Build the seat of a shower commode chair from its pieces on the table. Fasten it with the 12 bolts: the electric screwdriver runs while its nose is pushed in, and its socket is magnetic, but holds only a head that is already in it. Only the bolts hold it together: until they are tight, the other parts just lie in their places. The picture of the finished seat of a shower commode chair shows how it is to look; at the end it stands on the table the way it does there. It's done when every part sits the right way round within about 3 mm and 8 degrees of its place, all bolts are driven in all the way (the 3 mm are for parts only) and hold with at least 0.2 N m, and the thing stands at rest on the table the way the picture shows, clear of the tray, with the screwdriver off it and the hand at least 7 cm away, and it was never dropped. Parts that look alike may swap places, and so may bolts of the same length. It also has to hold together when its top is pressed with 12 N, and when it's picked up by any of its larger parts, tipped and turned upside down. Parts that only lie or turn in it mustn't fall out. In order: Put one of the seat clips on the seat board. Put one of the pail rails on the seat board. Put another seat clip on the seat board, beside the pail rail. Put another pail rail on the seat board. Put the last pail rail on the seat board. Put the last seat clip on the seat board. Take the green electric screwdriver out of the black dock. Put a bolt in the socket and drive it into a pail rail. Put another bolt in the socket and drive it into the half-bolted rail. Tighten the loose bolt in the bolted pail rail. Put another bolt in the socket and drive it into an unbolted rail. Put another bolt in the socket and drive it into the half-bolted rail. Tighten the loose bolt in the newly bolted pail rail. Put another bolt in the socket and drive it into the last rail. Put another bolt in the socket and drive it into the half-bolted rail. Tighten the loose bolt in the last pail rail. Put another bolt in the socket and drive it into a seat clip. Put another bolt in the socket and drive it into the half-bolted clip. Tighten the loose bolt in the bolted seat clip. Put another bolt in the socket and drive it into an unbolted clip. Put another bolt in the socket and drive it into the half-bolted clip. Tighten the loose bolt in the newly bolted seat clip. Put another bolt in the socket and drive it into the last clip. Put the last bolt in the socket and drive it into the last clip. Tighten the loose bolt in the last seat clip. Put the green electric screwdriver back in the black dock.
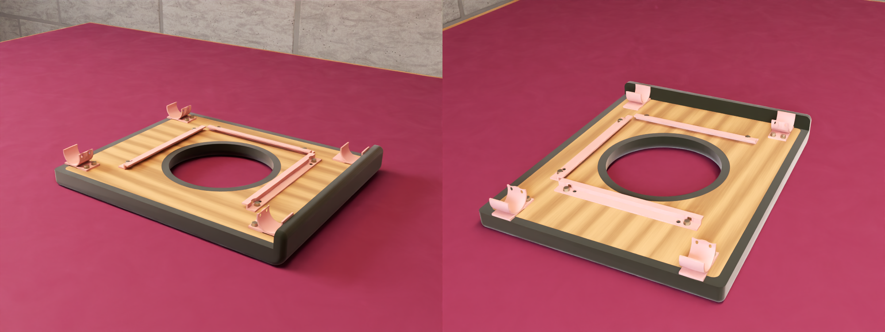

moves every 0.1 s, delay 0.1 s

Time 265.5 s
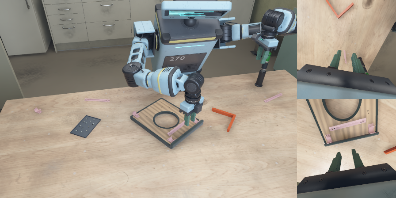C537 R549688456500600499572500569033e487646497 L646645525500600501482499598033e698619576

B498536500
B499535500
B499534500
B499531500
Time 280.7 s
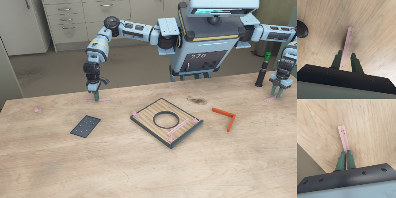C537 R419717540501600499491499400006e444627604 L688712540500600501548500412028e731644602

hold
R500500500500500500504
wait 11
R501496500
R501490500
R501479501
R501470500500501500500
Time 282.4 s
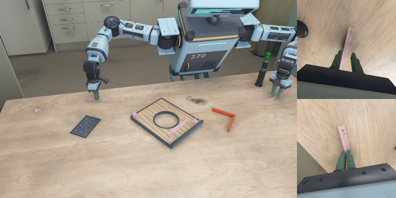C537 R419714540500600499491499400006e444625606 L688712540500600501548500412028e731644602

R507470497500506500500e503494508
R516475493500513500500
R529485486500522500500
R540495481501530500500
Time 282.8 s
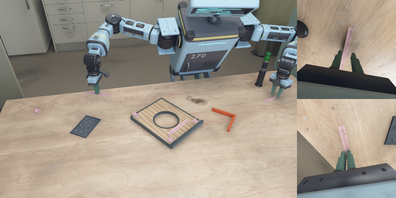C537 R424702538500600499477499403006e445622608 L688712540500600500548500412028e731643602

R546500479501535500500e497500488
R547501480500536500500
R547501482499536500500
R547501482500536499500
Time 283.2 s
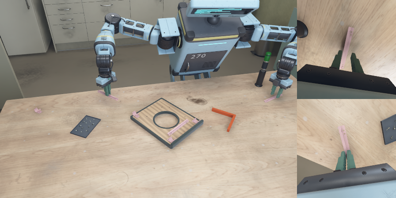C537 R443702529499600500433499426006e444622602 L688713540500600501548500412028e731644602

R547500482500536499500e495508479
R546500483500536500500 Le500496500
R545500483500536500500e495512474
R545501482500535500500
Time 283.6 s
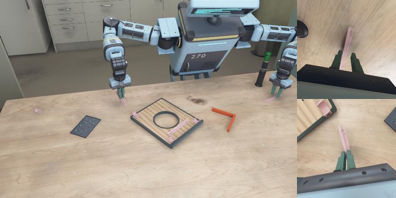C537 R464702522500600499405500470006e442625592 L688712540500600500548500412028e731643602

R546501481500535500500
R546498479500536500500
R548498480500536499500
R549498481500536500500
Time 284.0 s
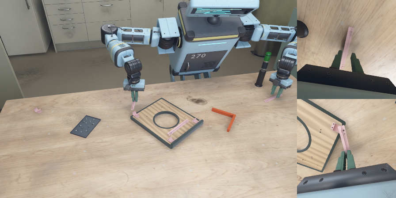C537 R483702514500600500402500522006e442634575 L688712540500600500548500412028e731643602

R548498481500536500500
R545499481500534500500
R532506485500525500500
R518513492500515500500
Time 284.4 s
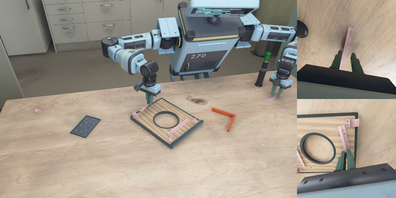C537 R504702505500600500427500568006e447645557 L688713540500600501548500412028e731643602

R507514497
R502510499
R500506500
hold
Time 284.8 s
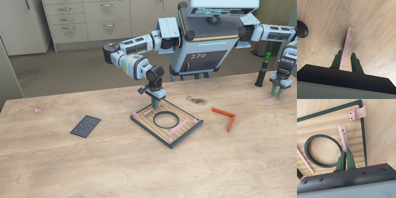C537 R506706504500600500431501572006e447647555 L688712540500600501548500412028e731643602

hold
R500499500500501500500
hold
R500500500
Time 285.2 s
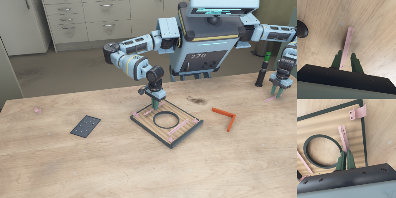C537 R506706504500600500432501573006e447647555 L688712540500600501548500412028e731643602

hold
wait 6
R500502500
R500507500
R500510500500499500500
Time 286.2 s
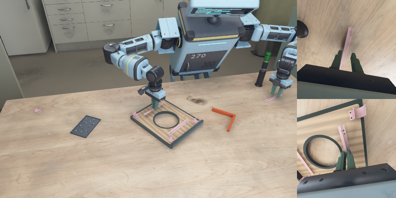C537 R506708504500600500431501573006e448647554 L688712540500600501548500412028e731643602

R500510500
R500508500
R500506499
R501504499e501498498
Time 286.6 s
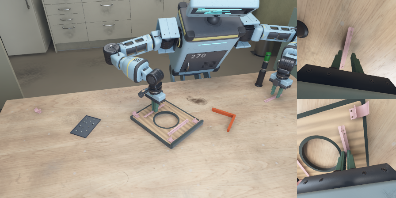C537 R506711504500600500431501572006e448648554 L688712540500600501548500412028e731643602

R502503499
R502503499
R501504499
hold
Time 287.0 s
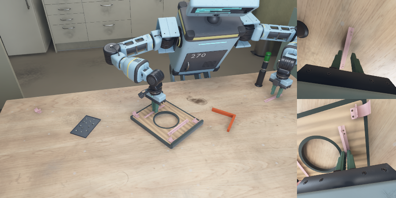C537 R506712504500600500431500572006e448647554 L688713540500600500548500412028e731643602

hold
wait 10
R501502498
R502502497
hold
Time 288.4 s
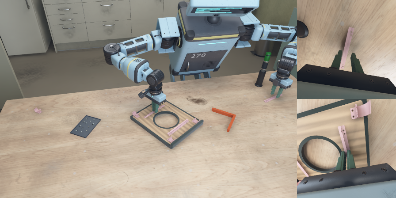C537 R507712504500600500431501572006e448648553 L688713540500600500548500412028e731643602

hold
hold
hold
R500500500
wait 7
R500500500500501500500
hold
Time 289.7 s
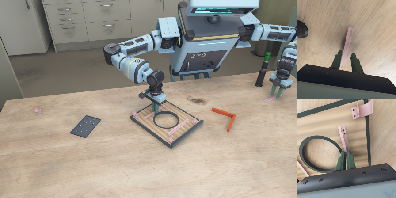C537 R507712504500600500431501572006e448648553 L688712540500600501548500412028e731643602

hold
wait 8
R500500500500500500515
R500500500500500500509
hold
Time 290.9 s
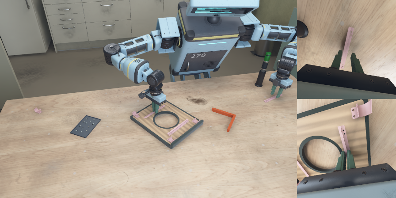C537 R507712504500600500431500573020e448648553 L688712540500600501548500412028e731643602

hold
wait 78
R500499500
R500495500
R499488500
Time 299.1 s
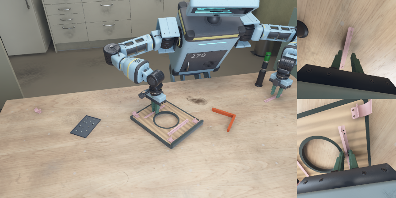C537 R507712504500600500431500573015e448648553 L688712540500600501548500412028e731643602

R499475500
R500462500
R501458499
R501462499
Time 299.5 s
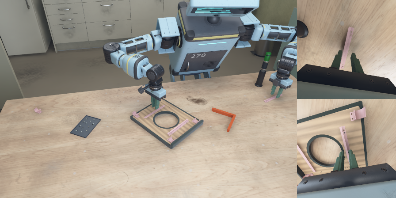C537 R507697504500600499431501573015e448645554 L688712540500600500548500412028e731643602

R501471500
R501481500
R501491499
hold
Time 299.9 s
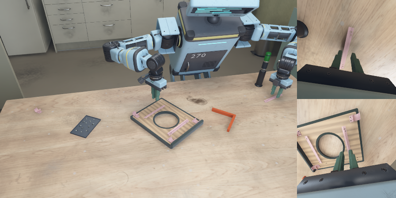C537 R507688503500600500431501573015e448643552 L688712540500600501548500412028e731643602

hold
hold
hold
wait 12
L500502501
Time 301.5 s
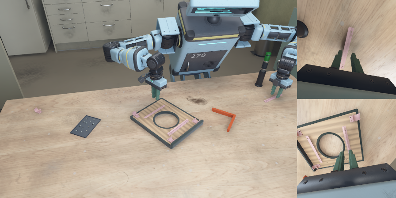C537 R507688503500600500431500573015e448643552 L688712540500600501548500412028e731643602

L499507502
L498511502
L499511501
L500509501
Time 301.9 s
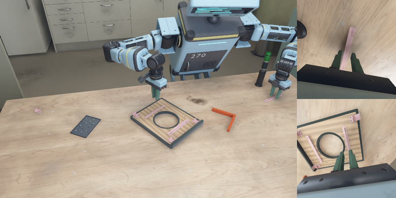C537 R507688503500600500431500573015e448643552 L688716541500600501548500412028e731644601

L500506500
L500504499
hold
R500500500
hold
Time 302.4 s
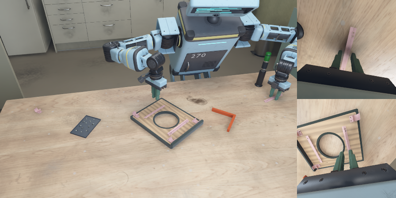C537 R507688503500600500431500573015e448643552 L688718541500600500548500412028e731644601

hold
hold
L500501500
L500499500
hold
L500499499
L500499500
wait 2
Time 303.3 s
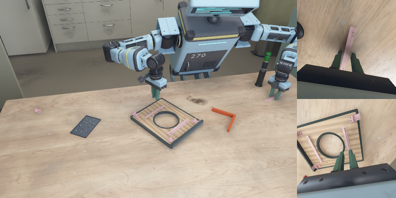C537 R507688503500600500431500573015e448643552 L688717541500600501548500412028e731644601

hold
L499500501
L498499502
L499499502
hold
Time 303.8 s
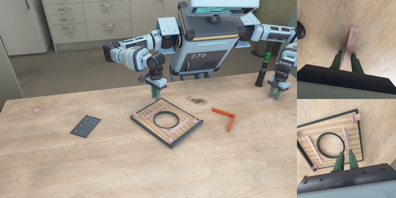C537 R507688503500600500431500573015e448643552 L687717541500600501548500412028e731644602

hold
L499500500500500500494
hold
L500500500500500500494
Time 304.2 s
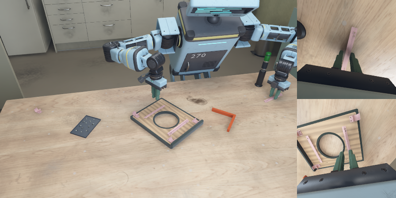C537 R507688503500600500431500573015e448643552 L687717541500600500548500412022e731644602

hold
L500500500500500500496
hold
L500500501500500500496
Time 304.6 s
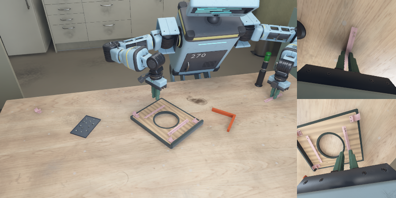C537 R507688503500600500431500573015e448643552 L687717541500600500548500412012e731644602

hold
L500500500500500500497
hold
hold
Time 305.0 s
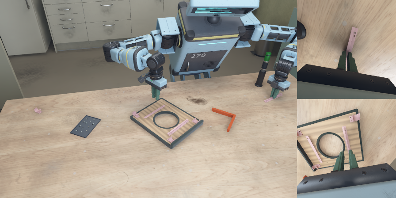C537 R507688503500600500431500573015e448643552 L687717541500600500548500412006e731644602

L500500500500500500504
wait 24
L500497500
L499492500
L499484500
L499473500
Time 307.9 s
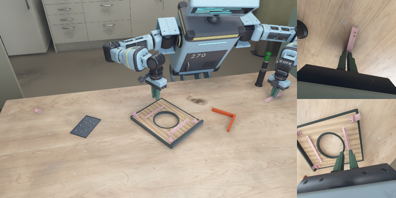C537 R507688503500600500431500573015e448643552 L687713541500600500548500412006e731644602

L499465498500503500500
L501462494500508500500
L503462486500516500500e500489491
L506461477500525500500
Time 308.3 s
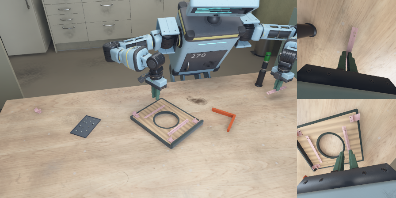C537 R507688503500600500431500573015e448644552 L687698538500600500537500407006e732640602

L507460473500529500500
L506460474501529500500
L503460479500523500500
L499459484500514500500
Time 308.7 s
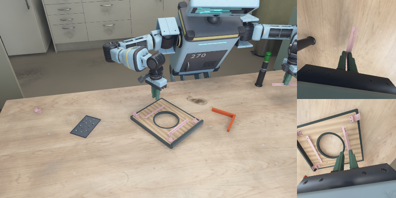C537 R507688503500600500431500573015e448644552 L690678527500600500495500400006e730636593

L493459491500503500500
L488459499500493500500e495483487
L484459505500483500500
L480459508500475500500
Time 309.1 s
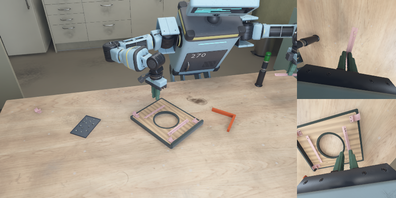C537 R507688503500600500431500573015e448643552 L684660527500600500510500401006e728629587

L478463509501472500500
L478466508500473500500
L482474506500479500500
L488482505500486500500e495487495
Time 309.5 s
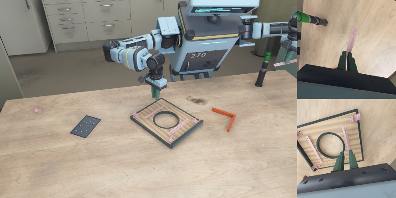C537 R507688503500600500431500573015e448643552 L676648530500600500542499409006e726623581

L494491503501492500500
L498496501
hold
hold
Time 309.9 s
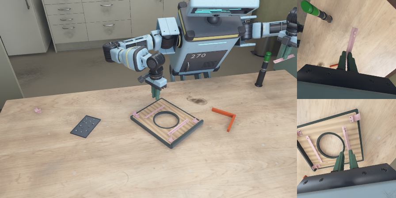C537 R507688503500600500431500573015e448644552 L675645531500600500548500412006e725620581

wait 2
B500499500
B499496500
B497492500
B496488500
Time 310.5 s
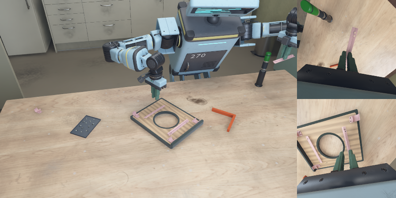C537 R505688503500600500431500573015e447644553 L673645531500600500548500412006e723620581

B495484500
B494480500
B493477500
B492474501
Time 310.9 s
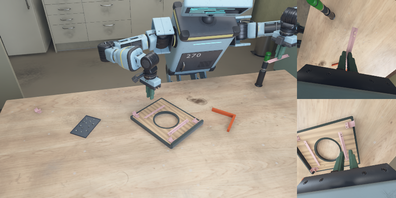C537 R497688505500600500431500573015e438644554 L665645532500600500548500412006e715620582

B491471501
B490469500
B489467500
B488465500
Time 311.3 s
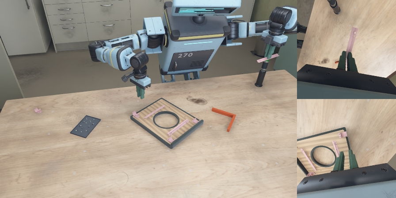C537 R483688506500600500431500573015e424644555 L651645534500600500548500412006e701620584

B488463501
B488462501
B488461500
B488461500
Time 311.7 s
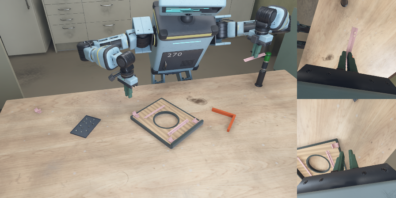C537 R466688508500600500431500573015e407644557 L634645536500600500548500412006e684620586

B488462500
B488462501
B488463501
B488464500
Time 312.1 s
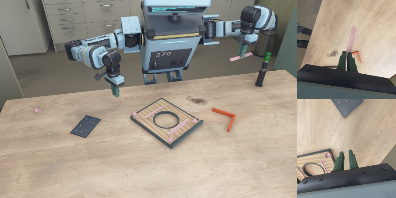C537 R449688510500600500431500572015e390644559 L617645538500600500548500412006e667620589

B489465500
B490467500
B491470501
B491473500
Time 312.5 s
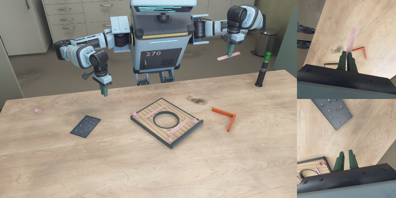C537 R433688512500600500431500572015e376644561 L600645540501600500548500413006e652620591

B492476500
B493478500
B494482501
B495486500
